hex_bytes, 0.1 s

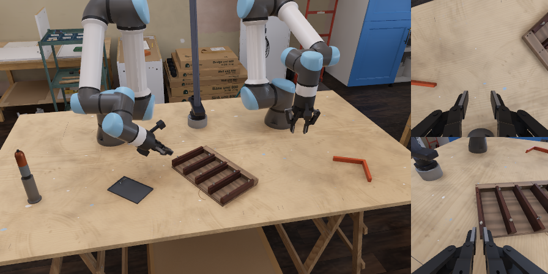R -148 764 1117, 60 68 42, 58 -1 -81, 11. L 378 663 1138, 0 100 0, -100 0 6, 40. Camera 1615, 1 53 85, 100 -1 0

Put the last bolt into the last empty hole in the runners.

7BF7E278D94272C699E0880080080080080080087B
